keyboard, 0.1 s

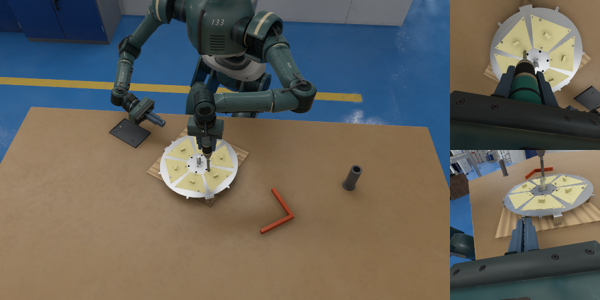R -252 1093 968, 85 23 -48, -49 0 -87, 2. L -61 983 765, 0 100 0, -99 0 16, 36. Base. Camera 1173, 0 80 61, 100 0 0

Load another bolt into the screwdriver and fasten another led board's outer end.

R> x2 L> x13
